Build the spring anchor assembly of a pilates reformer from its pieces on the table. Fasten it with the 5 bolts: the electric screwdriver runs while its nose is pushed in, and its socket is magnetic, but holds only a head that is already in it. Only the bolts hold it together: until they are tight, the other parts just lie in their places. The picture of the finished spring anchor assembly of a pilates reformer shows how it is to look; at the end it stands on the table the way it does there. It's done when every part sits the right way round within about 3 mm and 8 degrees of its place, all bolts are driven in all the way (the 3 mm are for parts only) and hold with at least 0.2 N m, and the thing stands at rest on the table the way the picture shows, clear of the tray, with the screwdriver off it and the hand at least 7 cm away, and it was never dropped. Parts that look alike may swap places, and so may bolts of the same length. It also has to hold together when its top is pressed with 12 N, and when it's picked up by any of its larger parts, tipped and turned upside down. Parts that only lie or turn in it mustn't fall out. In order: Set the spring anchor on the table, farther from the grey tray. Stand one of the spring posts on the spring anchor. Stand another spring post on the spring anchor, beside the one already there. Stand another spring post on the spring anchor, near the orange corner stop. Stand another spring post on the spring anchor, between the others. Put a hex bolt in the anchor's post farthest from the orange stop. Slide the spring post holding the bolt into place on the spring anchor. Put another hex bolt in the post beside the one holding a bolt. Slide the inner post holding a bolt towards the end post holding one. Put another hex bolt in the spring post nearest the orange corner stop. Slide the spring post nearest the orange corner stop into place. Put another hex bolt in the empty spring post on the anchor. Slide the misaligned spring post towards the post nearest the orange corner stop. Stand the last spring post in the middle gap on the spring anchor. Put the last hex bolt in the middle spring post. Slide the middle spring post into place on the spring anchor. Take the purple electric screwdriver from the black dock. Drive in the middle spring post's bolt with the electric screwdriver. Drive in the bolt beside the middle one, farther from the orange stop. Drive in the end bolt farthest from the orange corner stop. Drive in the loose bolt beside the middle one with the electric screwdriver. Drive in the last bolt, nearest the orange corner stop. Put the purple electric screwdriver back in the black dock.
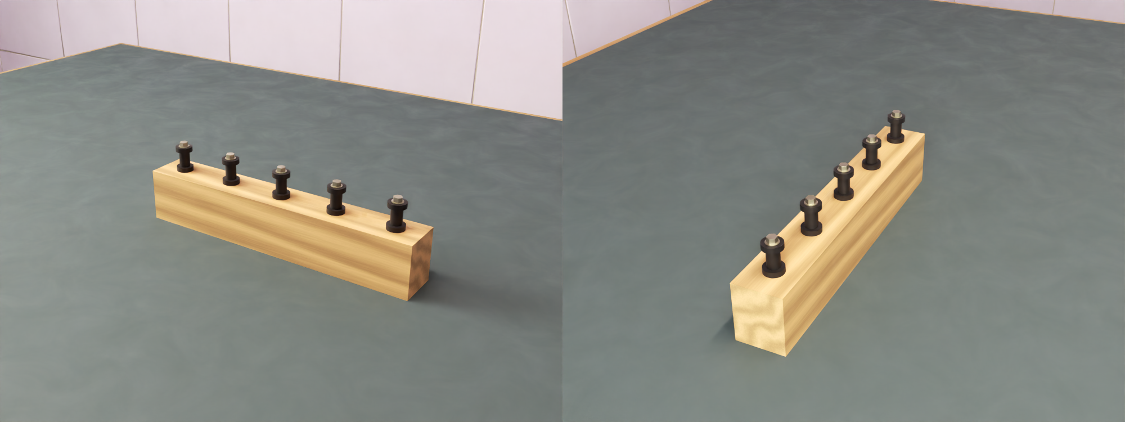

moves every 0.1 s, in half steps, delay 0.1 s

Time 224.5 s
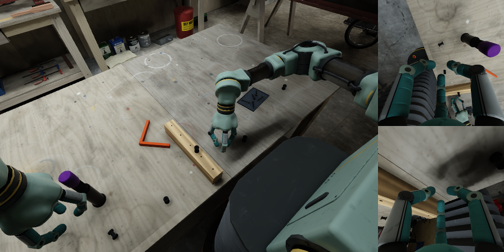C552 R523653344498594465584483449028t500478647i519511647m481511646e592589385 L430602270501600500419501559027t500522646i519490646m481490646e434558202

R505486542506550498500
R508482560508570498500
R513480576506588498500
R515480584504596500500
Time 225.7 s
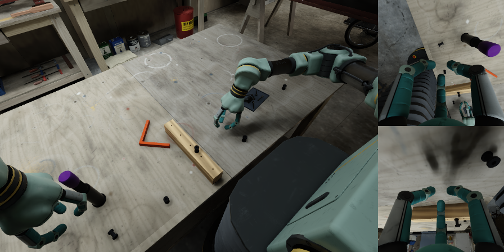C552 R526652370470594484500483402028t500478647i519511647m481511646e614593385 L430602270501600500419501559027t500522646i519490646m481490646e435558202

hold
hold
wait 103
R504498498502494500500
R508498496506484502500
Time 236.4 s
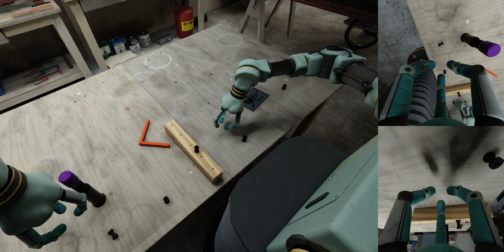C552 R526653370470594484499483401028t500478647i519511647m481511646e614594384 L430602270501600500419501559027t500522646i519490646m481490646e434558202

R516496491514466502500
R526496485522444501500
R533496481528424501500
R537498477530408499500
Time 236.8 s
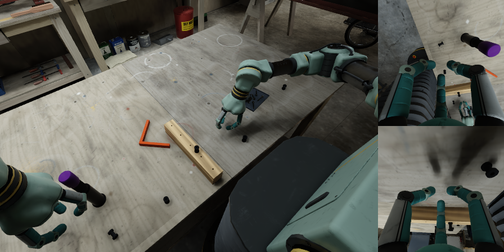C552 R528653369472595485517490402028t500478647i519511647m481511646e614593385 L430602270501600500419501559027t500522646i519490646m481490646e434558202

R541496479532400499500
R543496479530398497500
R543496477530396495500
R543496475528396495500
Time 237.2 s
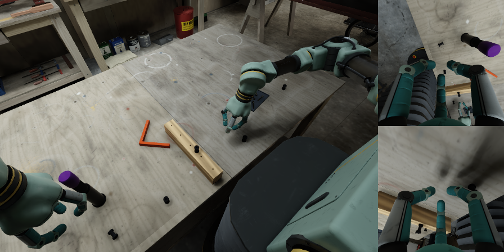C552 R534653366479597489563505423028t500478647i519511647m481511646e615587386 L430602270501600500419501559027t500522646i519490646m481490646e434558202

R541496475526394493500
R541496473522394493500
R541498473520394491500
R541498475518394489500
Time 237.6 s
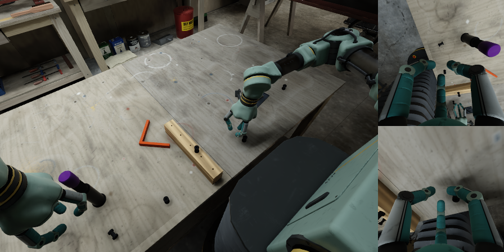C552 R540653362488599493595510469028t500478647i519511647m481511646e613581387 L430602270501600500419501559027t500522646i519490646m481490646e434558202

R539500479516396487500
R539500481514398488500t500501500i499500500
R533508483510412490500m501500500
R528520487506434492500e478484501
